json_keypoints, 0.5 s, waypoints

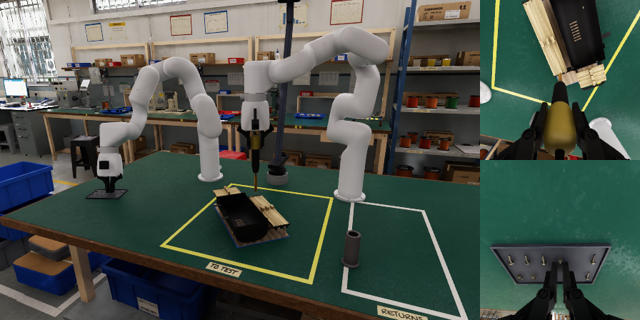R 391 -657 33, 25 8 -97, -30 96 0, 8. L 292 -7 266, 0 1 -100, 34 -94 -1, 35. Camera 1280 342 530, -88 -37 -30, -38 92 -2
{"right": {"points": [361.3, -666.7, 149.1, 395.4, -670.7, 33.3, 387.1, -643.9, 33.3]}, "left": {"points": [292.7, -7.8, 386.2, 301.7, -32.8, 266.0, 283.3, 18.6, 266.4]}}

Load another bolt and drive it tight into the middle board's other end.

{"right": {"points": [361.3, -666.7, 149.2, 395.5, -671.2, 33.3, 386.9, -643.5, 33.3]}, "left": {"points": [292.8, -7.7, 377.8, 296.0, -16.4, 257.7, 289.2, 2.4, 257.9]}}
